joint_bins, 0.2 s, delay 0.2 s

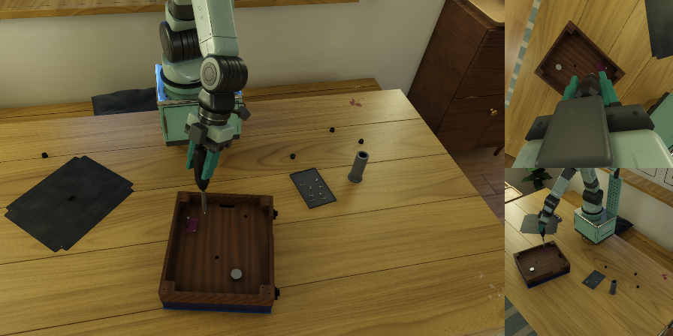R joints -15 17 -9 118 -27 37 79, 446 -39 312, 24 -29 -93, -78 -63 -1, 38. Camera 1063 -76 973, -66 17 -73, 20 98 5

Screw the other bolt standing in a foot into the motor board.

128 133 125 130 125 123 132 76
